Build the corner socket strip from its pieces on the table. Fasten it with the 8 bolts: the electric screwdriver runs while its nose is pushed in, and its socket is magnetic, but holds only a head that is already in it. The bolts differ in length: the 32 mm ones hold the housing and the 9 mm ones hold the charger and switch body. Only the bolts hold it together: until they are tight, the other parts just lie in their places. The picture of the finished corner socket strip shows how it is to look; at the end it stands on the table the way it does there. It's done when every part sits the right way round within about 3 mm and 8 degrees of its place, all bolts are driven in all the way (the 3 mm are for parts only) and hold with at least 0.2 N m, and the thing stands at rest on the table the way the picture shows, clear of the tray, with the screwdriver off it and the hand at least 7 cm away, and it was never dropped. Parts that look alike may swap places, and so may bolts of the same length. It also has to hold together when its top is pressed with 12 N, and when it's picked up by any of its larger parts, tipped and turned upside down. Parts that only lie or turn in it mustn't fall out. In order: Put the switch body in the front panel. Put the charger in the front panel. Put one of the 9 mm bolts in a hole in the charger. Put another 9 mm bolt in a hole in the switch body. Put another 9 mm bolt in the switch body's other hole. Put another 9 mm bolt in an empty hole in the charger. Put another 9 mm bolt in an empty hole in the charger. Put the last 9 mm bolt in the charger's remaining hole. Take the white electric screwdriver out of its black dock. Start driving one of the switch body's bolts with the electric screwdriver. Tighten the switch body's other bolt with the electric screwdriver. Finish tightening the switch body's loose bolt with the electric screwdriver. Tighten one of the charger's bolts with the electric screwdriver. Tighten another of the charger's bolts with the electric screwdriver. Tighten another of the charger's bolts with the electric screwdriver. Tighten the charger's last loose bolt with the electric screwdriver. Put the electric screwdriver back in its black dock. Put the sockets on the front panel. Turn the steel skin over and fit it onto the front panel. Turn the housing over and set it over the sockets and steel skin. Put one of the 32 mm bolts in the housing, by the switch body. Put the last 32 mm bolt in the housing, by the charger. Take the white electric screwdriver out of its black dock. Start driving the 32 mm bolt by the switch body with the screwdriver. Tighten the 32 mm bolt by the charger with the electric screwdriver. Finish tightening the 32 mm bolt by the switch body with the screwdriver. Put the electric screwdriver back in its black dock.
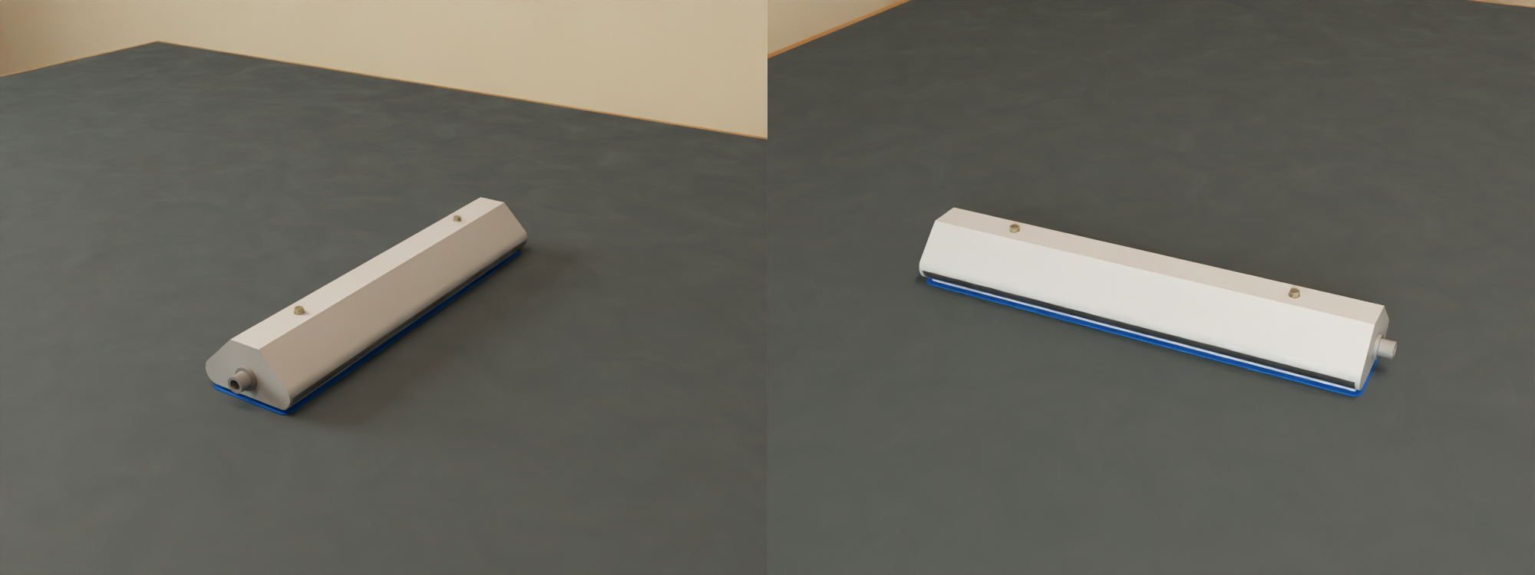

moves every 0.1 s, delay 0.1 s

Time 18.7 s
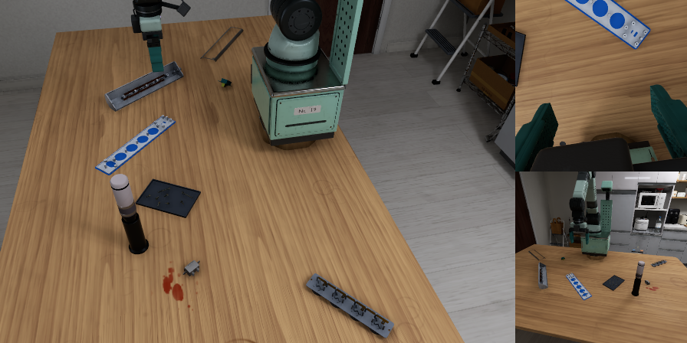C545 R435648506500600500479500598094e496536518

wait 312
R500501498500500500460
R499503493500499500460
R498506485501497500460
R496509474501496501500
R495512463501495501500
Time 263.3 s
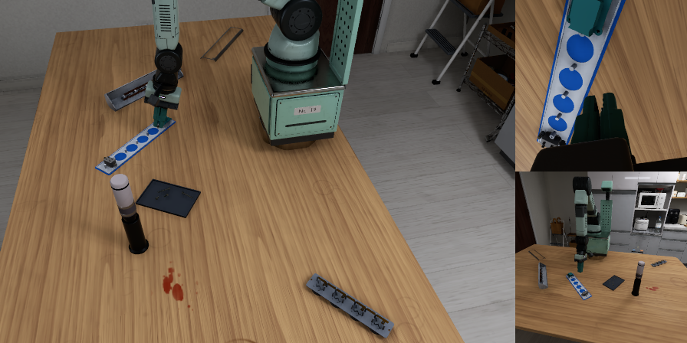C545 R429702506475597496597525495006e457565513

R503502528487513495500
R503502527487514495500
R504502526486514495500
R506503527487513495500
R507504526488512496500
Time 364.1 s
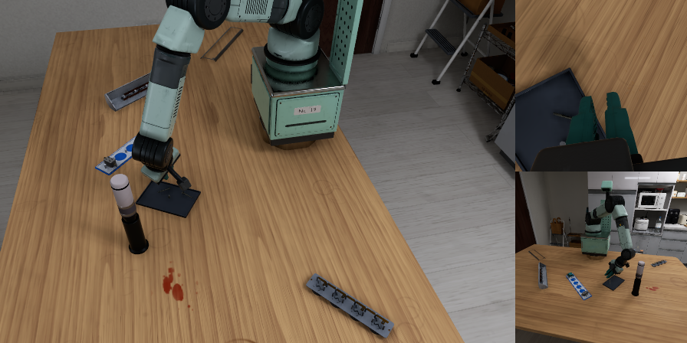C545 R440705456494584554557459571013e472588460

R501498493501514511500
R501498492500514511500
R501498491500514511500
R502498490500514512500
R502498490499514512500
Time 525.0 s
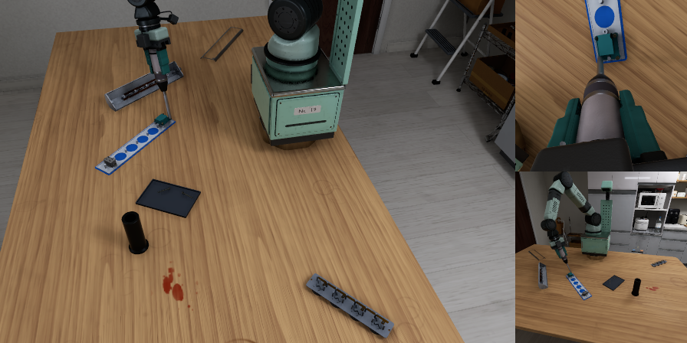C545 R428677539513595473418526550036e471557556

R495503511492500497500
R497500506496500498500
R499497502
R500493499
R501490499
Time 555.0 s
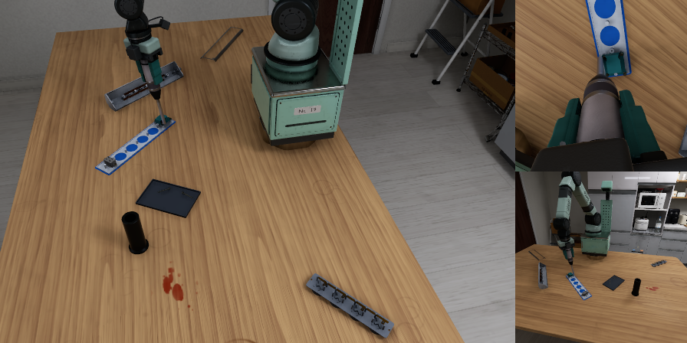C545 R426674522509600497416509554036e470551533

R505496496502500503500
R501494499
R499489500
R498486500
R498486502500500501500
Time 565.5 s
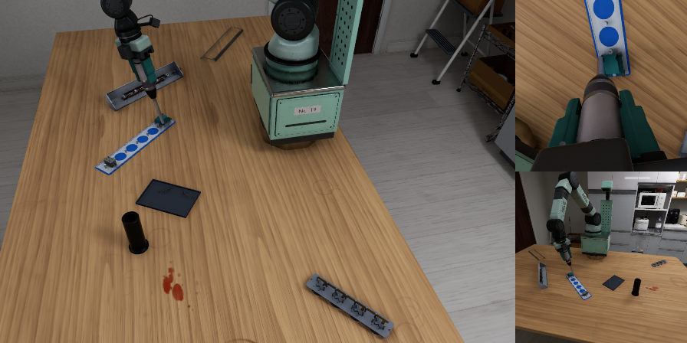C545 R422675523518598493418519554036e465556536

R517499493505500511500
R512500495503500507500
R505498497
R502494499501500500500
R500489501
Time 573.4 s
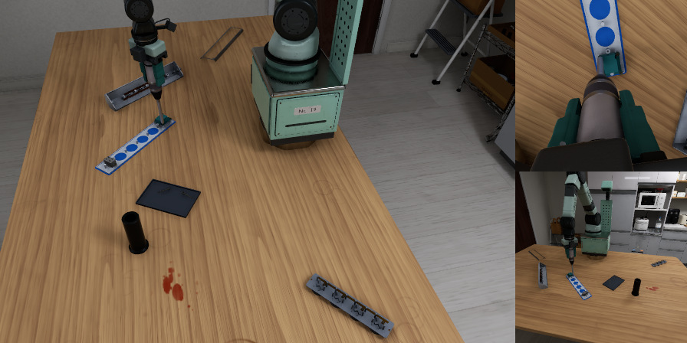C545 R427674520502600502416501555036e473549528

R501504500
R501505500
R501506500
R501506500
R501506500
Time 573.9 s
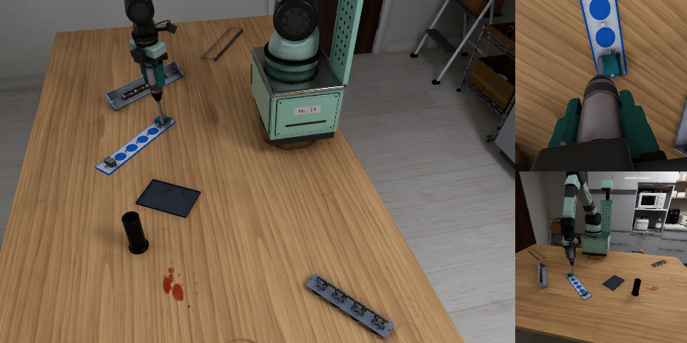C545 R427675520502600502416501555036e472549528

hold
hold
hold
hold
hold
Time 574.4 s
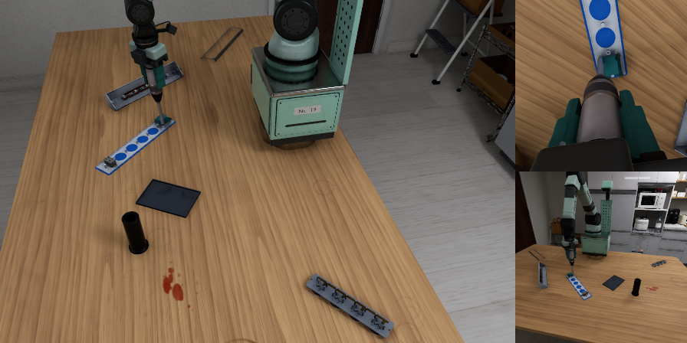C545 R428676520502600502416500555036e471550528

hold
hold
hold
hold
hold
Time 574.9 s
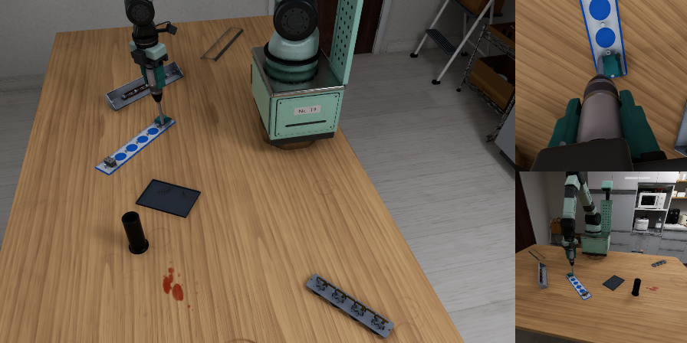C545 R428676520502600502416500555036e471550528

hold
hold
hold
hold
hold
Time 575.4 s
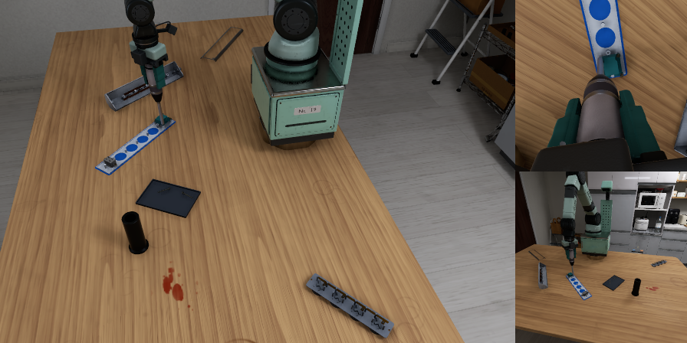C545 R428676520502600502416500555036e471550528

hold
hold
hold
hold
hold
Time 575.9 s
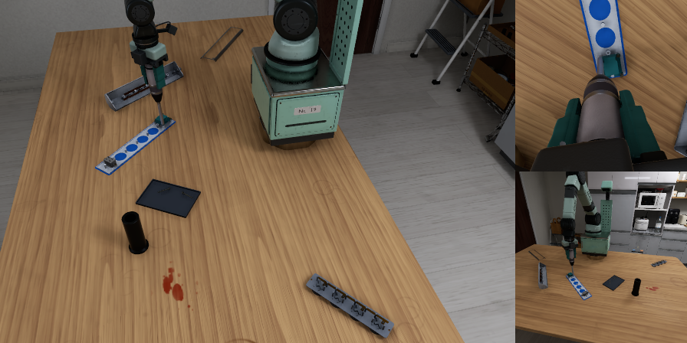C545 R428676520502600502416500555036e471550528

hold
hold
hold
hold
hold
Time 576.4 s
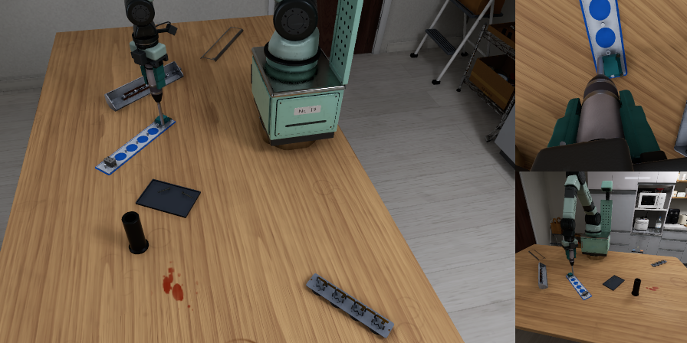C545 R428676520502600502416500555036e471550528

hold
R500503500
hold
hold
hold
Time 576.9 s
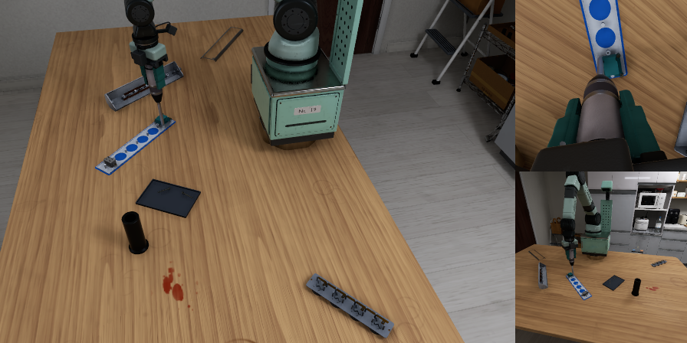C545 R427676520502600502416501555036e471550528

R501503500
hold
hold
hold
hold
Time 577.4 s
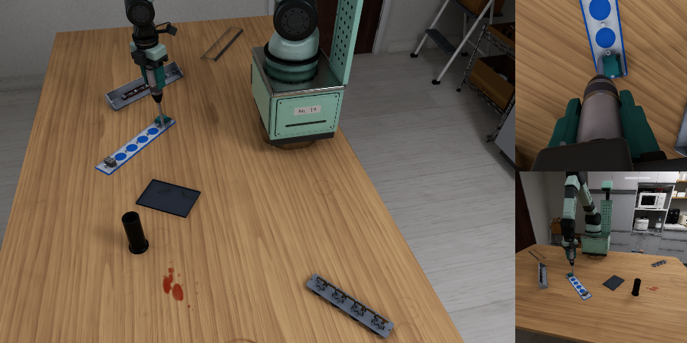C545 R428676520502600502416500555036e471550528

hold
hold
hold
hold
hold
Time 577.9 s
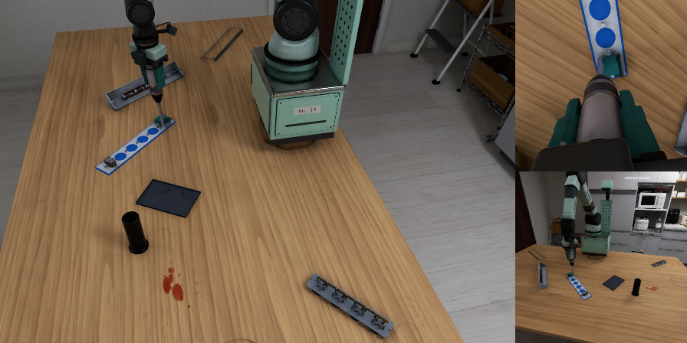C545 R428676520502600502416500555036e471550528

hold
hold
hold
hold
hold
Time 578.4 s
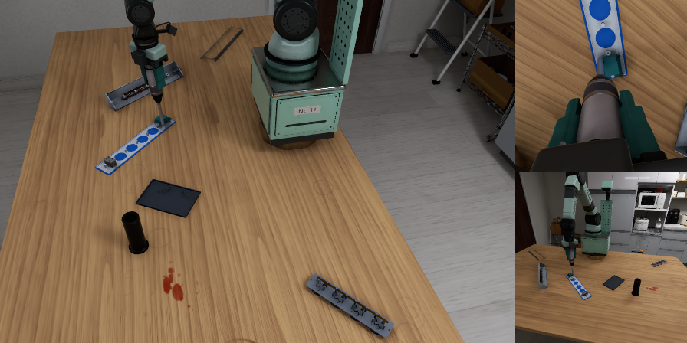C545 R428676520502600502416500555036e471550528

hold
hold
hold
hold
hold
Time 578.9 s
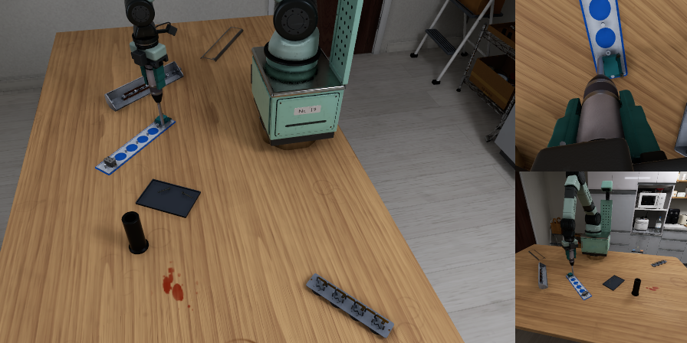C545 R428676520502600502416500555036e471550528

hold
hold
hold
hold
hold
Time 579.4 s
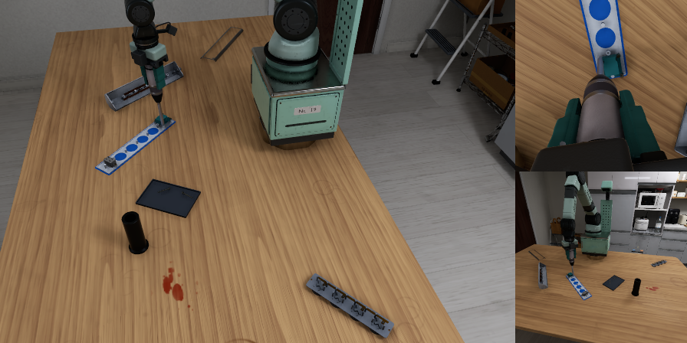C545 R428676520502600502416500555036e471550528

hold
hold
hold
hold
hold
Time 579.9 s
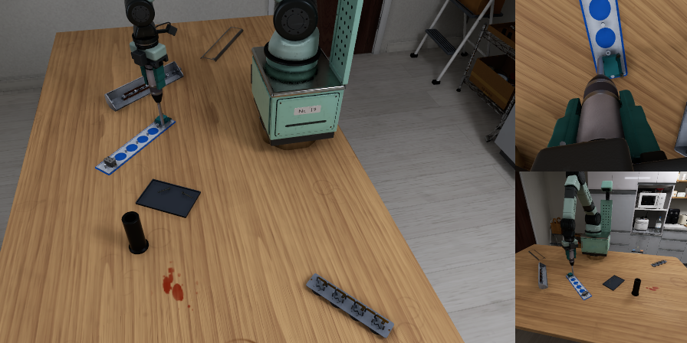C545 R428676520502600502416500555036e471550528

hold
hold
hold
hold
hold
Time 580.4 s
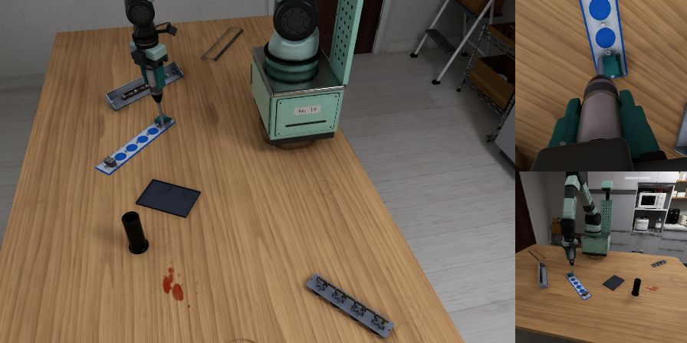C545 R428676520502600502416500555036e471550528

hold
hold
hold
hold
hold
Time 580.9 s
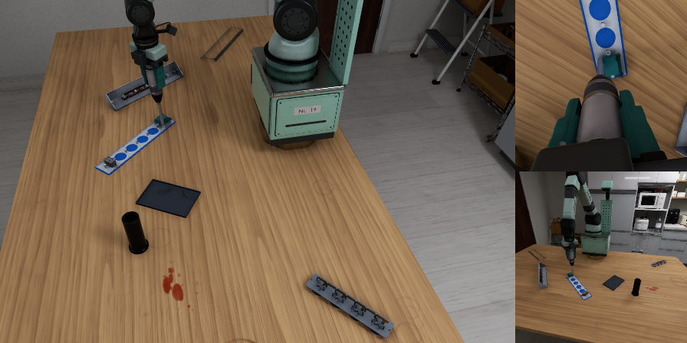C545 R428676520502600502416500555036e471550528

hold
hold
hold
hold
hold
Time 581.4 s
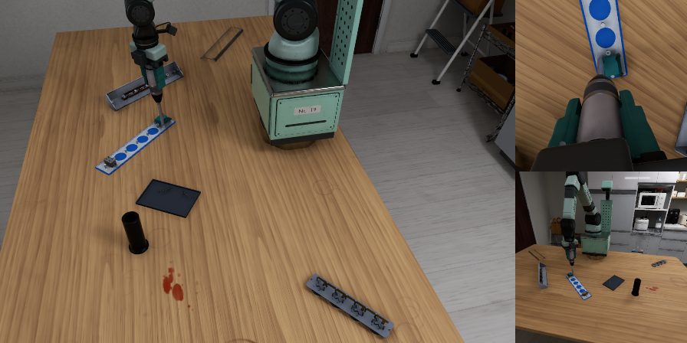C545 R428676520502600502416500555036e471550528

hold
hold
hold
hold
hold
